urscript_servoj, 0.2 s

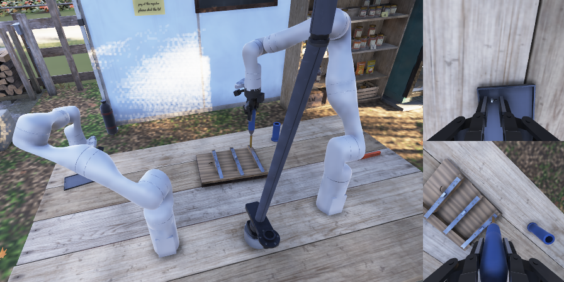R joints -1 30 -36 88 19 68 2, 491 -157 990, 0 -1 -100, 65 -76 1, 32. L joints -58 71 -61 69 60 72 83, 565 660 788, 0 0 -100, -99 -10 0, 18. Camera -545 268 1596, 81 -17 -56, -24 -97 -5
servoj([-0.0178, 0.5153, -0.6290, 1.5400, 0.3288, 1.1933, 0.0397]) # right
rq_move(160) # right
servoj([-1.0068, 1.2399, -1.0651, 1.1969, 1.0539, 1.2581, 1.4500]) # left
rq_move(202) # left

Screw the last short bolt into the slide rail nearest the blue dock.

servoj([-0.0195, 0.5162, -0.6299, 1.5389, 0.3265, 1.1944, 0.0419]) # right
rq_move(189) # right
